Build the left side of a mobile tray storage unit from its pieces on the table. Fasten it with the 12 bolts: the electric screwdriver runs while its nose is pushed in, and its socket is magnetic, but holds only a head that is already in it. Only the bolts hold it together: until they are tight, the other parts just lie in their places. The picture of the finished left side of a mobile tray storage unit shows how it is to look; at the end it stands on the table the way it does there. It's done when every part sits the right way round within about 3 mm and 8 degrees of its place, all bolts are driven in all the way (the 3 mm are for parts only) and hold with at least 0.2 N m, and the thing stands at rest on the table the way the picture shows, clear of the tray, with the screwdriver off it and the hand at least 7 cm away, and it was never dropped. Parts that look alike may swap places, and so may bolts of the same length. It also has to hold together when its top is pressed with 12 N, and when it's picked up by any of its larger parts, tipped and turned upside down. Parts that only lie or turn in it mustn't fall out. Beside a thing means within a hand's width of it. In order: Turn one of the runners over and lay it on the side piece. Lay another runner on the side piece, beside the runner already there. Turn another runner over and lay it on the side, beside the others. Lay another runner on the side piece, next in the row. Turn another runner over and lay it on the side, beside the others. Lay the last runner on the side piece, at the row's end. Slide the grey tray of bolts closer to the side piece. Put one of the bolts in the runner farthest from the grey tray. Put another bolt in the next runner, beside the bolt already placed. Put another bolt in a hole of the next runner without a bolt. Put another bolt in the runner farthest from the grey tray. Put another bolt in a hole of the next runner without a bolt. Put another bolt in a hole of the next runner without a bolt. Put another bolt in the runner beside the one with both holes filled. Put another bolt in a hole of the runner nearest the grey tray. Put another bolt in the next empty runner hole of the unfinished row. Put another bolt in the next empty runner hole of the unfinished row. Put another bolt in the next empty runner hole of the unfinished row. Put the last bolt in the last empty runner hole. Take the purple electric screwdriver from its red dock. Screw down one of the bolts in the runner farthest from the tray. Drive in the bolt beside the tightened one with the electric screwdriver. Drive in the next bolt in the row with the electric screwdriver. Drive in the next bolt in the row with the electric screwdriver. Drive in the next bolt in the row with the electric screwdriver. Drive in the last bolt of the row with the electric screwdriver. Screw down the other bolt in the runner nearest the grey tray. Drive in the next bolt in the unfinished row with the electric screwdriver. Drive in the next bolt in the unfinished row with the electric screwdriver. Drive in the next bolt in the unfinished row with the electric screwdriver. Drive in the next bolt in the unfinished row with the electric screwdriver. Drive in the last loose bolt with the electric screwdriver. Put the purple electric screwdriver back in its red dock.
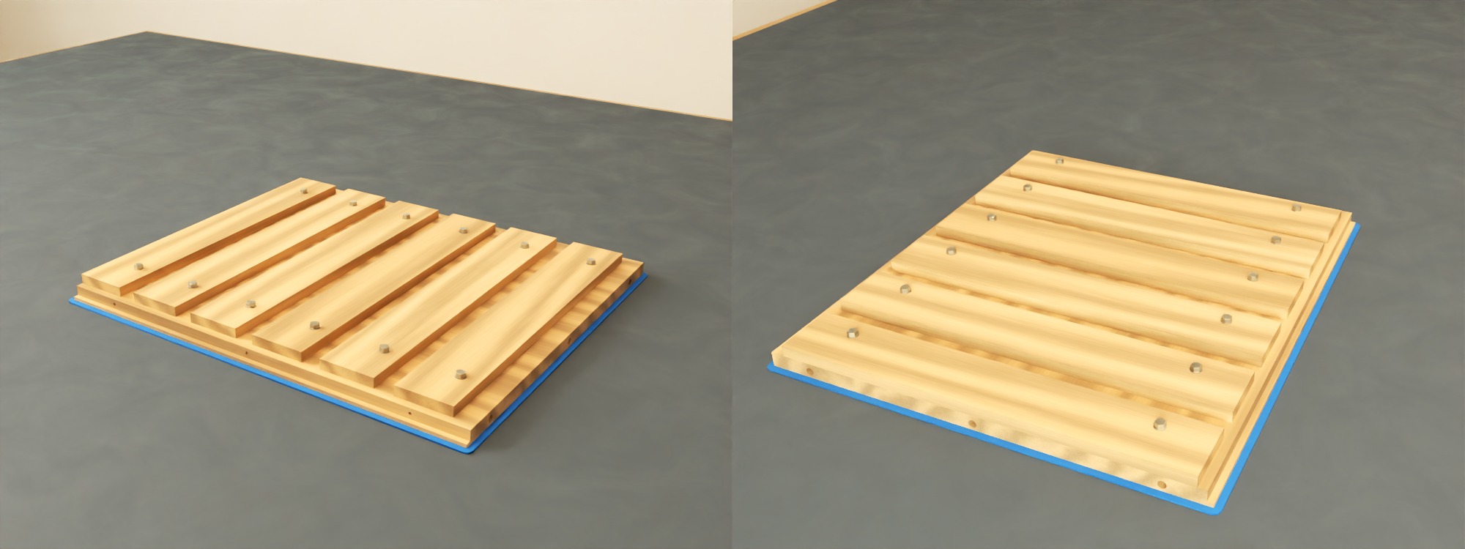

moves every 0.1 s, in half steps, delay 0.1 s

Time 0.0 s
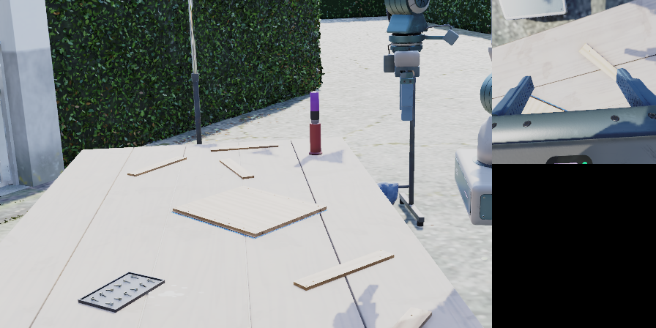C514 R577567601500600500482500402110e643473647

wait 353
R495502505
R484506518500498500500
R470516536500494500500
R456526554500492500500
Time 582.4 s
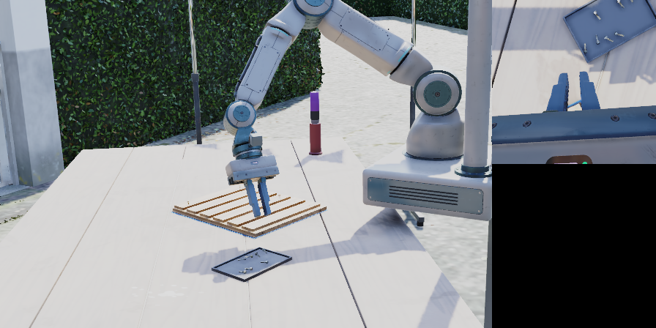C514 R502626618521585452408500461014e536513690

R484504426465486484500
R487522429468488485500e452606508
R490542436472490486500
R495552454481494490500
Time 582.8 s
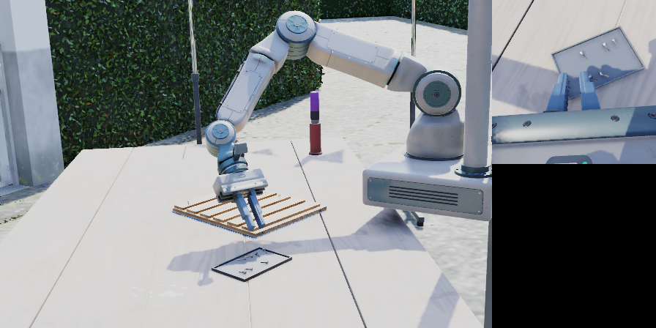C514 R498628603534569437412500453014e526531693

R498546476
R499530494498500499500
R500514500
hold
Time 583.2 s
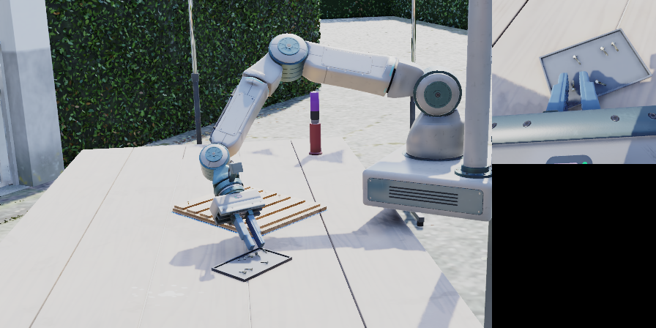C514 R498636599538564433413501451014e522545691

hold
hold
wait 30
R500500502500500500496
R503502503500498500500
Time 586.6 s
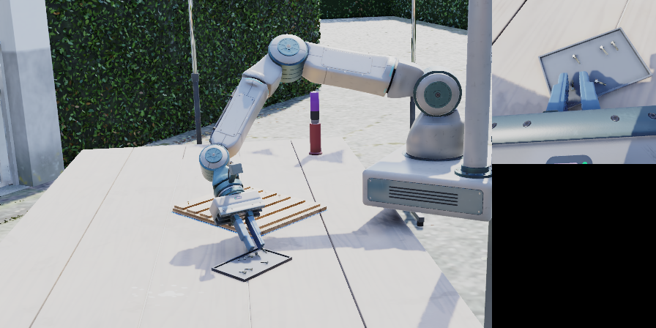C514 R498637599538564433413501451014e522545691

R505506505500496500500
R505508505500496500500
R503510505
R501508504500498500500
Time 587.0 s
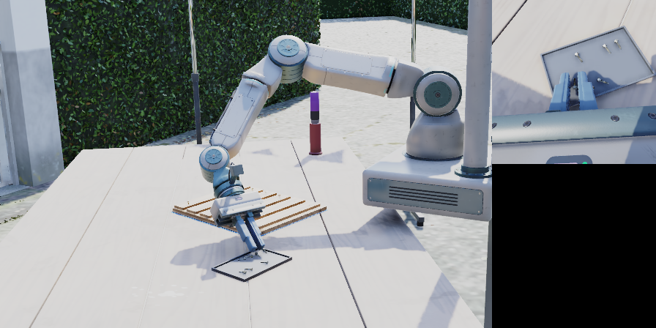C514 R498638600539564434414500449010e521546691

R499508502
R500508500
R500508502
R500506502
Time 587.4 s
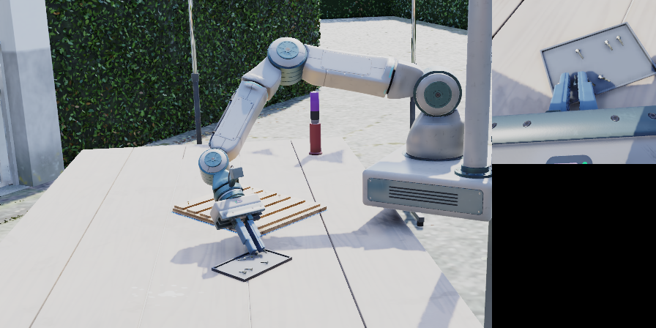C514 R498639600540564434414500449010e521547691

R500506500
R500500500
hold
hold
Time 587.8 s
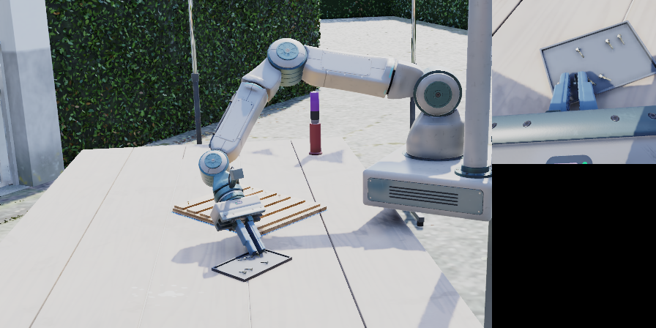C514 R498640600540564434414500449010e521548691

hold
hold
hold
R502500500500500500490
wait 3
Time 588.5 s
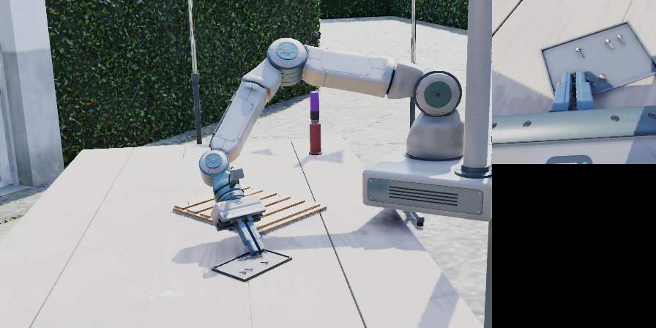C514 R499640600540564434414500449006e521548691

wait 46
R500498500
R500484500
R500464500
R505442513503502503500
R510432531507504504500
